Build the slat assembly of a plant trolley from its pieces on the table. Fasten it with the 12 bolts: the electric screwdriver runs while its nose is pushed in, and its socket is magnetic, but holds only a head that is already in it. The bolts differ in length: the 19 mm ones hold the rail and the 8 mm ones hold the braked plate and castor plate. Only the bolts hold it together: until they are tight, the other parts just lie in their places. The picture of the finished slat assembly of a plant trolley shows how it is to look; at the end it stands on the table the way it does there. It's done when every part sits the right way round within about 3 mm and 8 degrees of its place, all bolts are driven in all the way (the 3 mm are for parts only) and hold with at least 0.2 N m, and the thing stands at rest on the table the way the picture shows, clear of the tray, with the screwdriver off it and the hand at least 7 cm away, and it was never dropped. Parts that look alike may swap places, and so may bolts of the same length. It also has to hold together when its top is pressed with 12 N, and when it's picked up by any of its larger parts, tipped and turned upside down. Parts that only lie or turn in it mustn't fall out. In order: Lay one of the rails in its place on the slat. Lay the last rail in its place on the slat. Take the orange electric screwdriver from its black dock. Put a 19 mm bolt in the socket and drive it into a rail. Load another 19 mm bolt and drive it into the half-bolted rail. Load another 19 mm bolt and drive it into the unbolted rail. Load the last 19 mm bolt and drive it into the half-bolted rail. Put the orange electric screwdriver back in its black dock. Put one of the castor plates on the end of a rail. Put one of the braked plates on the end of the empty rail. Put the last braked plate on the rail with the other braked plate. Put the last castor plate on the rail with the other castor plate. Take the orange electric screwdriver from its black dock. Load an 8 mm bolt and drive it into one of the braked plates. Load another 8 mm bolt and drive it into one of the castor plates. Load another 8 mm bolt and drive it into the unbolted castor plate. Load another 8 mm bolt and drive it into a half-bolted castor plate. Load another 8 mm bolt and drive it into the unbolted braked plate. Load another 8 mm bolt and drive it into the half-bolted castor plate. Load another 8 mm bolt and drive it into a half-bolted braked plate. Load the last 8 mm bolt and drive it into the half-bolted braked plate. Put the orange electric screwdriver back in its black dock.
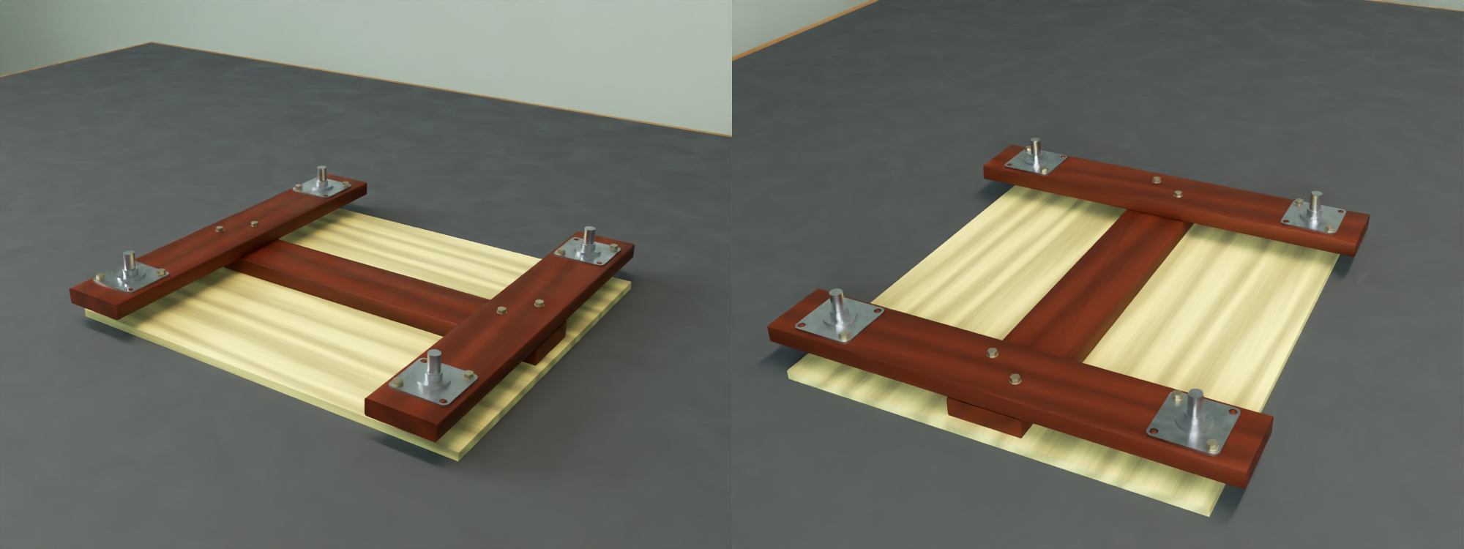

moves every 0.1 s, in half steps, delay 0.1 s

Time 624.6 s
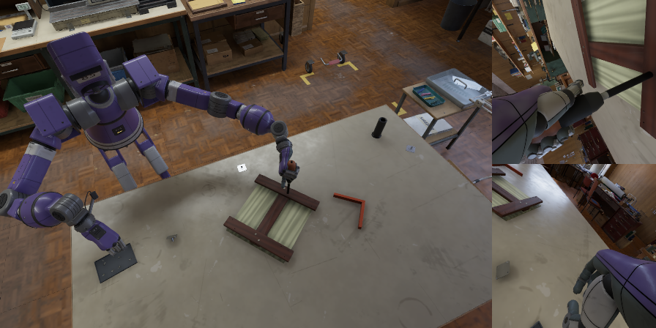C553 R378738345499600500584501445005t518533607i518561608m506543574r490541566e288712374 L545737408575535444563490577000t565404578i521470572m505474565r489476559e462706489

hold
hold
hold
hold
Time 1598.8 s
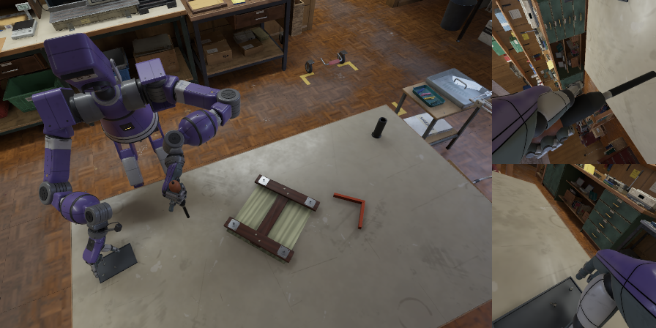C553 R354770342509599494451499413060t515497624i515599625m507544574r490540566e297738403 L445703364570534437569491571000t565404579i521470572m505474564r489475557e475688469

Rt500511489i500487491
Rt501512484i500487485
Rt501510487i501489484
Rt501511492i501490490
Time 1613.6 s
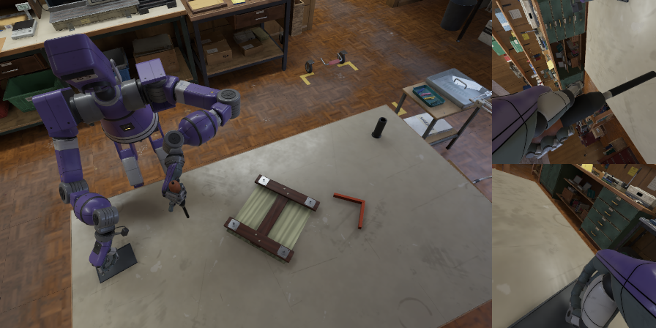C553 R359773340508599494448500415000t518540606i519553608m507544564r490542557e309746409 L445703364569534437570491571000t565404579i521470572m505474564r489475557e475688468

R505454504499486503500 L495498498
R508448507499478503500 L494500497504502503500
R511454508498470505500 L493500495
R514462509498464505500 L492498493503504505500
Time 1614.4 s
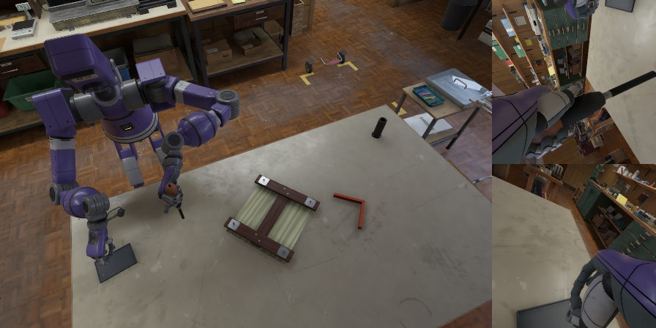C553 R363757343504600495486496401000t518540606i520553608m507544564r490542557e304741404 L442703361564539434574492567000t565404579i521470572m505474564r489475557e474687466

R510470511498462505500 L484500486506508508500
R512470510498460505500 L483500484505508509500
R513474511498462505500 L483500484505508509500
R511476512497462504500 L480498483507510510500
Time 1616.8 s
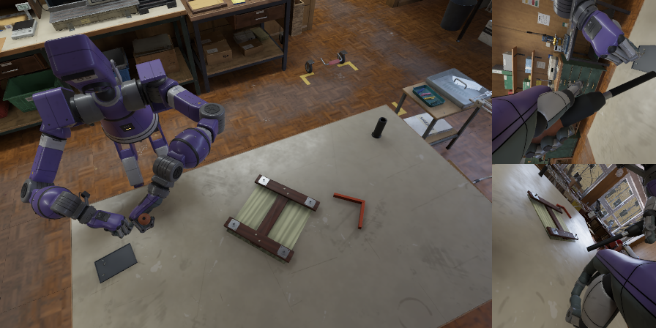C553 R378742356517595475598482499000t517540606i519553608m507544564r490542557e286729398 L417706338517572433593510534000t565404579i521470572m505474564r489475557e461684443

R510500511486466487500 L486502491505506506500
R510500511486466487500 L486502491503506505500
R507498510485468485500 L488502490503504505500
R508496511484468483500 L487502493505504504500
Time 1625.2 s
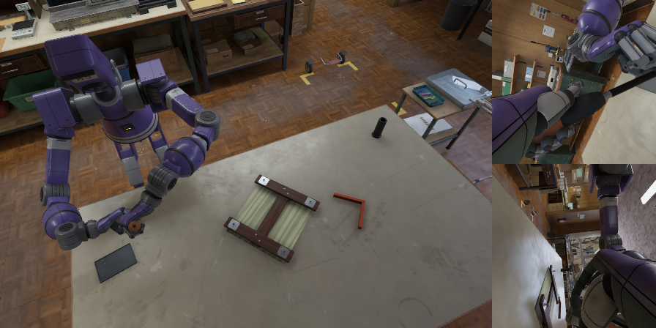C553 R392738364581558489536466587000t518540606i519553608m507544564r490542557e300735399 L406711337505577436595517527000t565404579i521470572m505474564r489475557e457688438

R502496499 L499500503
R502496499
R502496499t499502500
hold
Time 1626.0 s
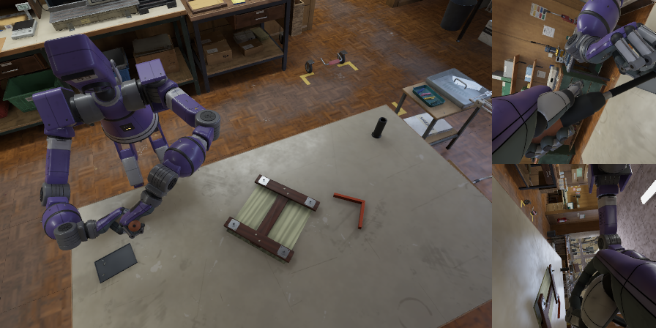C553 R392737364581558489536466587000t518540607i519551606m507544564r490542557e300734398 L406711337505577436595517527000t565404579i521470572m505474564r489475557e457688439

hold
hold
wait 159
R502500499 L500500500
R504504500 L503504501
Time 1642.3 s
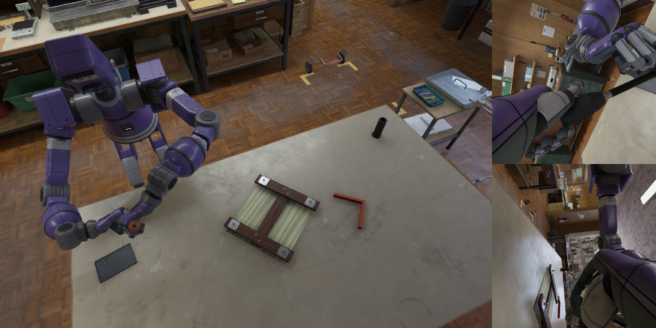C553 R392737364581558489536466587000t518541606i519551607m507544564r490542557e300734398 L406711337505577436595517527000t565404579i521470572m505474564r489475557e457688439

R506512503 L504512503
R509520504 L507520505
R509526504 L510524506
R511528503 L513528507
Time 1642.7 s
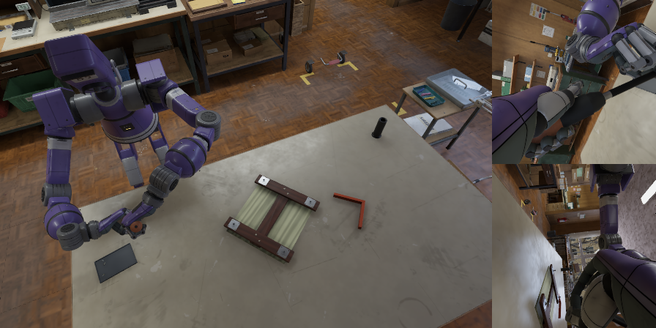C553 R393739364581558489536466587000t518541606i519551607m507544564r490542557e301735399 L407714337505577437595517527000t565404579i521470572m505474564r489475557e457689439

R513528502 L514528506
R514528504 L514528504
R514526504 L511526503
R512528505e506502503 L509528504
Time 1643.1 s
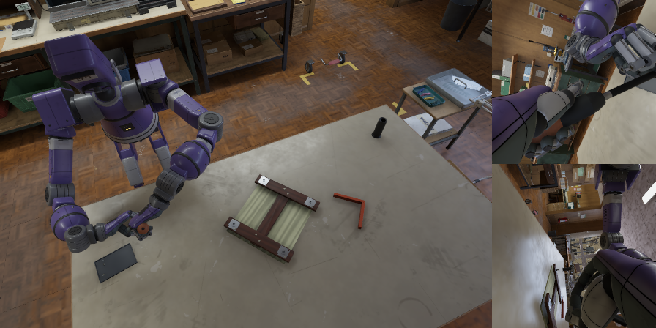C553 R396745365581558489536466587000t518541606i519551607m507544564r490542557e303737400 L410720338505577436595517527000t565404579i521470572m505474564r489475557e459693441

R513528507 L510528506
R512528505 L512528505
R512528505 L512528505
R512526505 L512526505
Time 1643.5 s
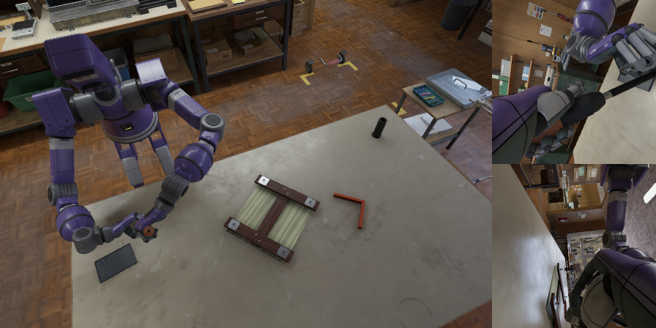C553 R398751366581558489536466587000t518541606i519551607m507544564r490542557e305739402 L412725339505577437595517527000t565404579i521470572m505474564r489475557e459696443

R512528505 L510528506
R512528505 L511528508
R512528505 L513526507
R510528506 L512526505e505508509
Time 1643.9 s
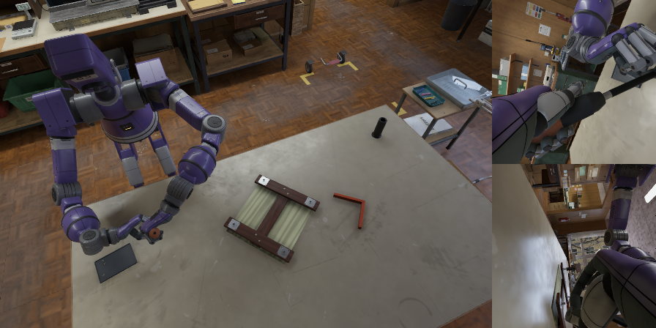C553 R401758367581558489536466587000t518541606i519551607m507544564r490542557e307740403 L415732340505577437595517527000t565404579i521470572m505474564r489475557e460700445

R510528506 L510528506
R510528506 L512528505
R512526505 L512526505
R511528503 L513528507
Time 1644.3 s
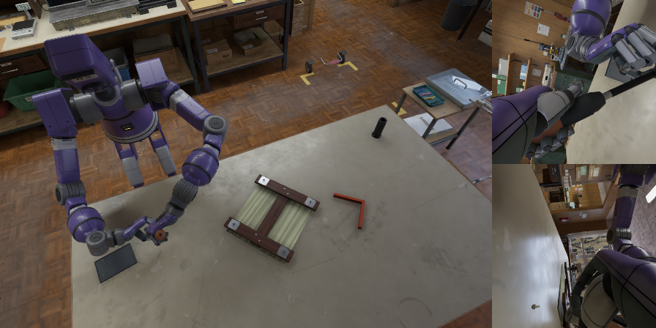C553 R404764368581557489536466587000t518541606i519551607m507544564r490542557e310742404 L417738341505577436595517527000t565404579i521470572m505474564r489475557e461703447

R509526504 L512528505
R507522505 L509524504
R505516504 L506516503
R503508501 L504506503
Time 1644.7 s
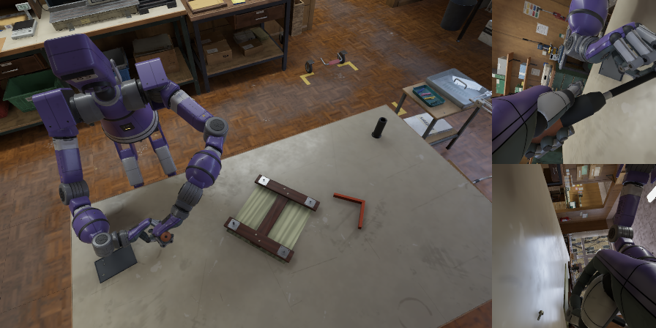C553 R406769369581557489536466587000t518541606i519551607m507544564r490542557e312743406 L420744342505577436595517527000t565404579i521471572m505474564r489475557e461706448

hold
L500498500
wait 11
R501500502
hold
hold
hold
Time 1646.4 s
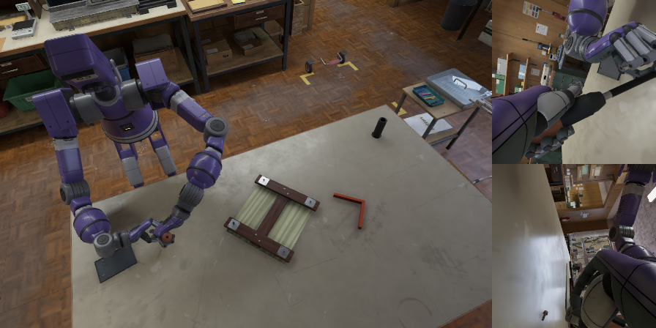C553 R406770369581558489536466587000t518541606i519551607m507544564r490542557e313743406 L420745343505577436595516527000t565404579i521471572m505474564r489475557e461707448

R500500500
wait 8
L500496500
L501494497
L503492496
L503492496
L503490496
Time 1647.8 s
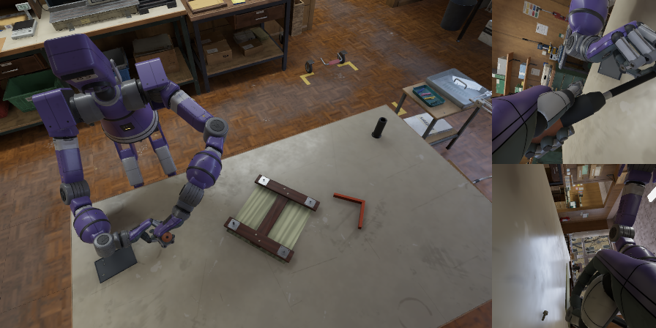C553 R406771369581558489536466587000t518541606i519551607m507544564r490542557e313743406 L421745342505577436595517527000t565404579i521470572m505474564r489475557e461706448

L503490496
L503490496
L503490496
L504488495
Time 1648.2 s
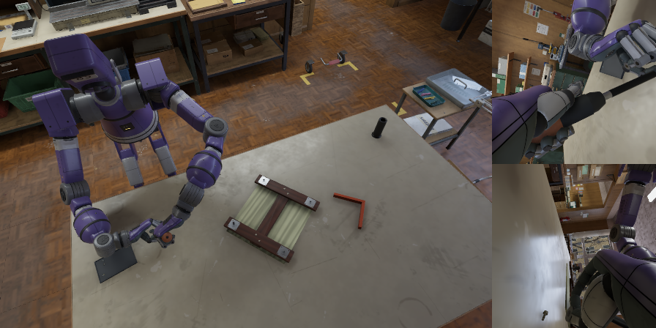C553 R406771369581558489536466587000t518541606i519551607m507544564r490542557e313743406 L421743341505577436595517527000t565404579i521470572m505474564r489475557e460706447

L504488495
L503490496
L503492496
L504494498
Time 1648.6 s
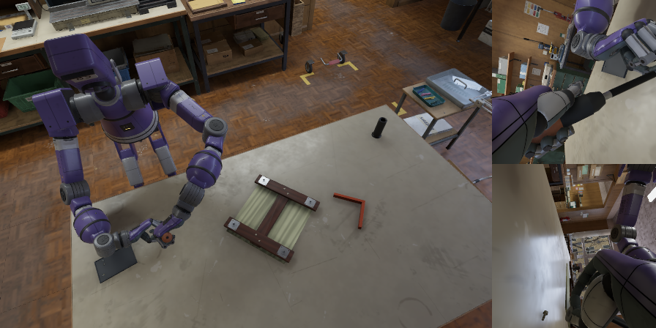C553 R406771369581558489536466587000t518541606i519551607m507544564r490542557e313743406 L422741340505577436595517527000t565404579i521470572m505474564r489475557e460705447

L504494498
hold
L500496500
hold
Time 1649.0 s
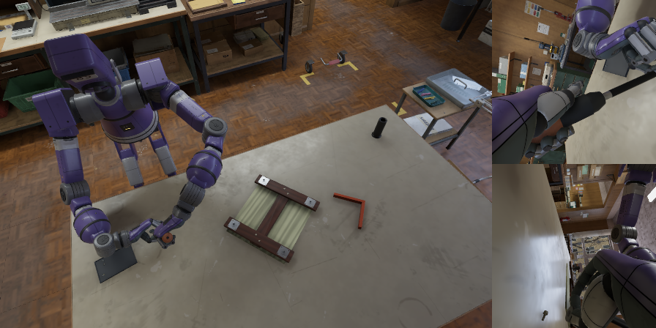C553 R406771369581558489536466587000t518541606i519551607m507544564r490542557e313743406 L423740340505577436595517528000t565404579i521470572m505474564r489475557e460705446

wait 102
R498496501t500503499 L502494499
R494486501 L504488495
R488474502m500500501r500500501 L509476491
R481460503t500500499i500501500m500500502r500499503 L514464484e494478485
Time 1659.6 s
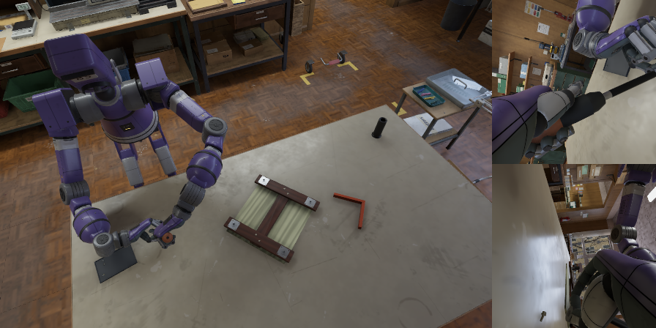C553 R405769369581558489536466587000t518541606i519551607m507544564r490542557e312743406 L423739339505577436595517527000t565404579i521470572m505474564r489475557e460704446

R477450503t500496500i499505501m499499507r500499505 L521456484501498497500
R476448501t500493501i499508501m499499505r500499506 L528456497500494496500
R473452501500502500500t500496501i499506501m500500503r500499505e466490491 L540460520498490492500
R471456497501506502500t500495500i500505500m500500502r500499504 L551466545494482489500
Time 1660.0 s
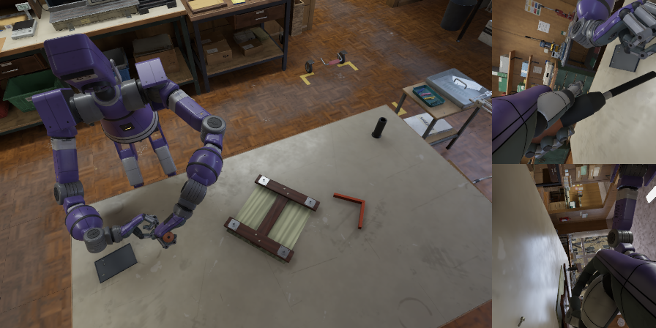C553 R401760370581558489536466587000t518538606i519556608m506543570r490541562e306742405 L428731337508577436594515529000t565404579i521470572m505474564r489475557e460699444

R471466493502514508500t500497500i500503500m500500502 L559468564493476486500e557464578
R474478489504522512500m500500502 L559470573493476483500
R476486488507528512500m500500502 L561468574492474481500
R477490490507532514500m500500502 L561472574493474483500
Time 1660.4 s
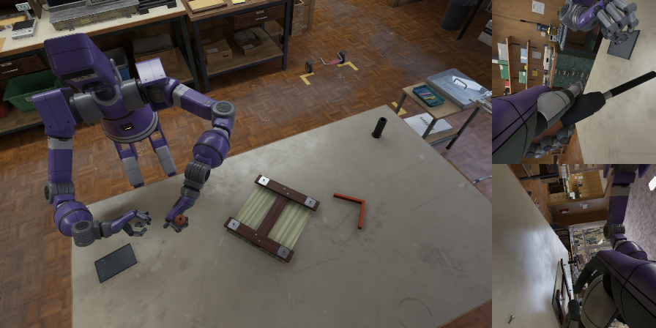C553 R395752368576562481547467582004t518533606i518561608m506543572r490540566e297740405 L440724349525571435590507543000t565404579i521470572m505474564r489475557e471692459

R477488490508534516500m500500502 L563470573493474483500
R477488490508534516500 L565470572493474483500
R477490490507534514500 L567472571493472483500
R476490488508534516500 L567470571493472483500
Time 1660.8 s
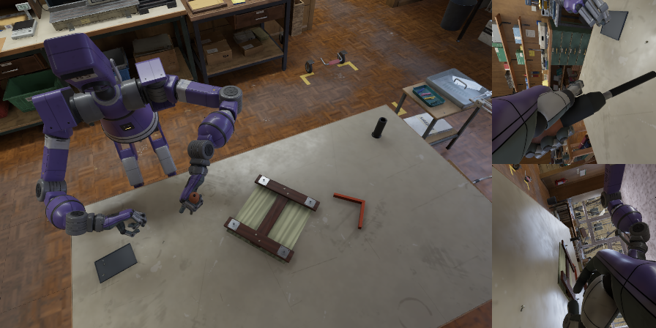C553 R389750365562572468569470566005t518533606i518561608m506543574r490540566e289739406 L455717365547562437581499559000t565404579i521470572m505474564r489475557e477689477

R477488487510534515500 L565470572493474483500
R479488486510534515500 L566474574492474481500
R477490487512534514500 L566474574492472481500
R476490485513534511500 L563474568493474483500
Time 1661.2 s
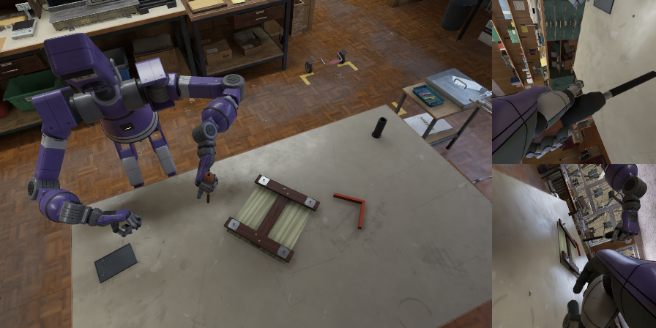C553 R384749362544580460586475544005t518533606i518561608m506543574r490540566e283736406 L470711380566551445567494574000t565404579i521470572m505474564r489475557e479688494

R476488484513534511500 L559474564494476485500
R476488485515534510500 L550478553495478487500
R476486484515534510500 L544482545496482488500
R476490484516534510500 L534486534497486490500
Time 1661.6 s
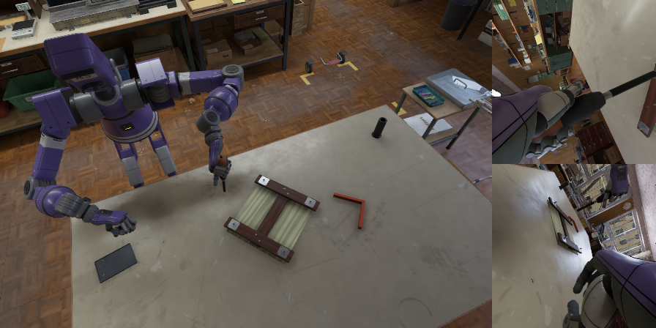C553 R378746359526587459596480519005t518533606i518561608m506543574r490540566e282734405 L483706394580540455552491585000t565404579i521470572m505474564r489475557e478686507

R477490483515534508500 L525490525497488495500
R476488481516534505500 L516492517498492496500
R474488480516534505500 L507494510
R473490483518534504500 L502496504
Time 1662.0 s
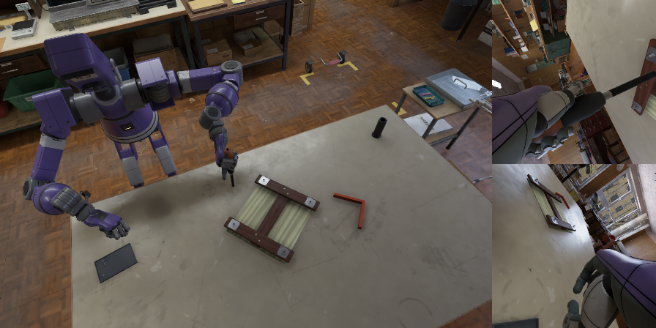C553 R373745356513592464599484495005t518533606i518561608m506543574r490540566e283732403 L489703400585535461544491589000t565404579i521470572m505474564r489475557e477685512

R473488483518534504500
R472488481517534502500
R471490484516534501500
R471490484518534500500
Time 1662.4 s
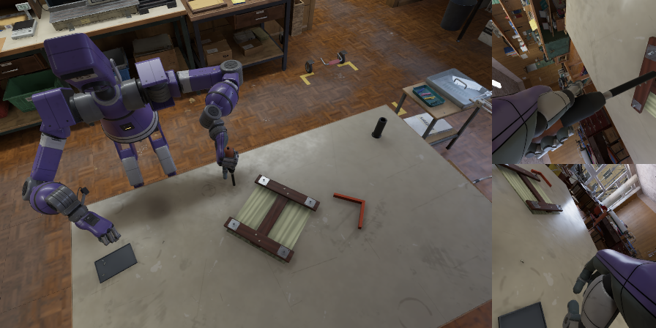C553 R366742351502597475593489465005t518533606i518561608m506543574r490540566e284731401 L489703401586534462544490589000t565404579i521470572m505474564r489475557e477684512

R473488483518532500500
R473490483517532498500
R474492484515530499500
R478492484513528500500
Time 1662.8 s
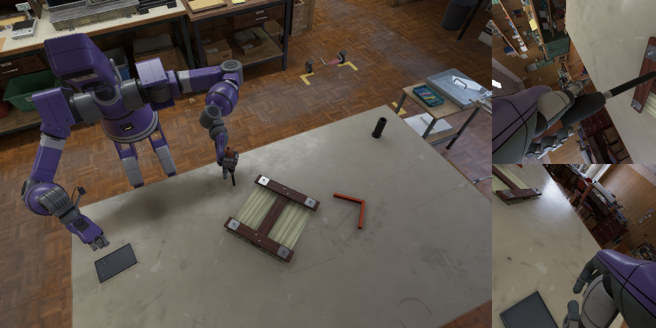C553 R360740348499599488581494442005t518533606i518561608m506543574r490540566e284729400 L489703401586534462544490589000t565404579i521470572m505474564r489475557e477684512

R481492485511522499500
R479494486510518497500
R477494487508514498500
R481494490504508500500
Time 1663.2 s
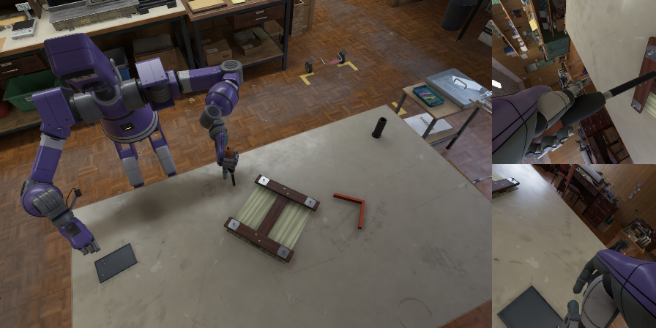C553 R355739346499600498570499429005t518533606i518561608m506543574r490540566e285728399 L489703401586534462544490589000t565404579i521470572m505474564r489475557e477684512

R488496495502504499500
hold
R499500498
hold
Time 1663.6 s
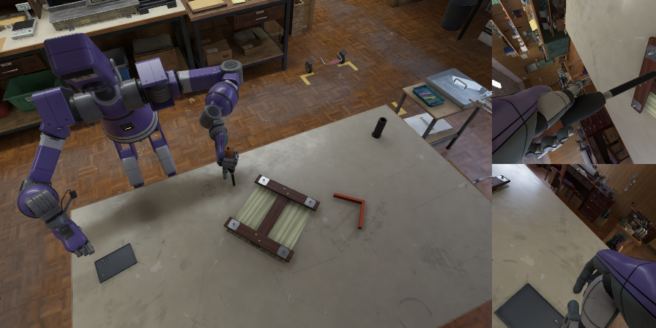C553 R352738344500600500567500426005t518533606i518561608m506543574r490540566e284728399 L489703401586534462544490589000t565404579i521470572m505474564r489475557e477684512

R500500500
hold
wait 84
R503502501 L500494500
R509506504 L500486500
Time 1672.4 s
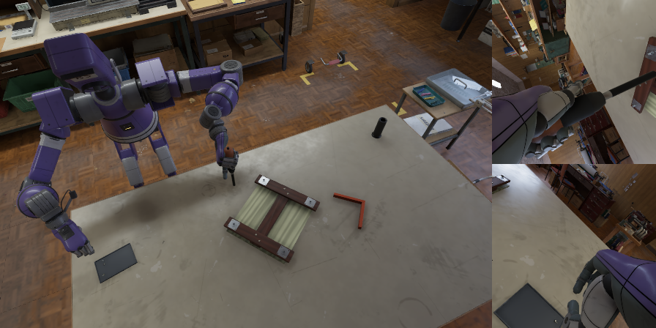C553 R352738344500600500567500426005t518533606i518561608m506543574r490540566e284727399 L489703401586534462544490589000t565404579i521470572m505474564r489475557e477684512

R520514508500502500500 L494480497
R534524514502504499500 L485480490500502500500
R550536517504506498500 L477490483500504500500
R566548522503506496500 L476508481499504503500
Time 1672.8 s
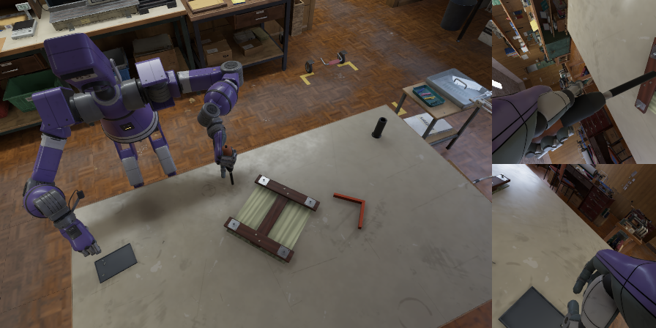C553 R358741346500600501565501424005t518533606i518561608m506543574r490540566e286729399 L487699399586534461545490589000t565404579i521470572m505474564r489475557e477684511

R572552525503508496500 L480520483501504502500
R576554528503508496500 L485518488
R578552529502508495500 L492510493500502500500
R582546531503508494500
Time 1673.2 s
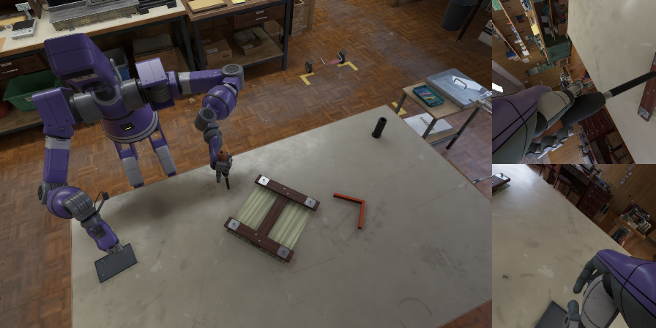C553 R371751351502600503562501421005t518533606i518561608m506543574r490540566e296736401 L484702396585534459547490588000t565404579i521470572m505474564r489475557e478686507

R582534531503508494500
R578524529503508496500
R564524523501506497500
R545536517501504497500
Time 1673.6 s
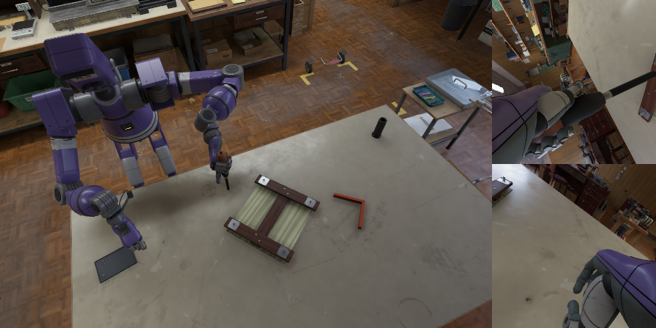C553 R391760358506600505556501417005t518533606i518561608m506543574r490540566e309741404 L483703396584534458547491588000t565404579i521470572m505474564r489475557e478686507

R529546512501502497500
R514544506
R509536504
R504524503
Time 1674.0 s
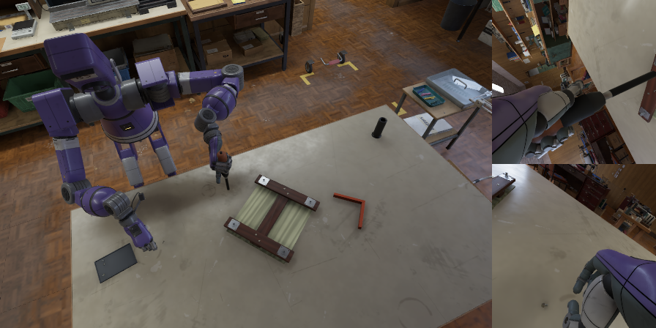C553 R396769360507600506555501417005t518533606i518561608m506543574r490540566e314744407 L483703396584534458547491588000t565404579i521470572m505474564r489475557e478686507

R501516502
hold
hold
hold
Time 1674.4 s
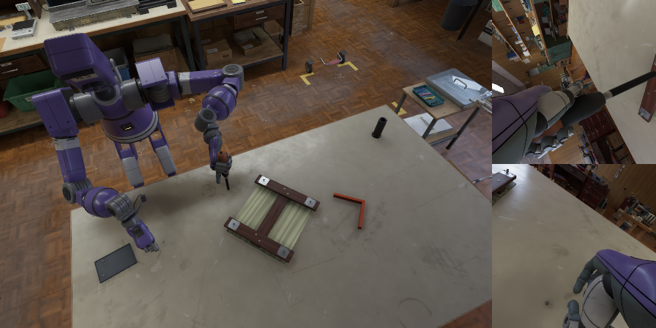C553 R397771360508600506555500417005t518533606i518561608m506543574r490540566e314745409 L483703396584534458547491588000t565404579i521470572m505474564r489475557e478686507

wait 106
Rt500501499i499500503
Rt500506493i499494510
Rt502510483i499489515
Rt503510478i500488512
Rt503506483i500491505
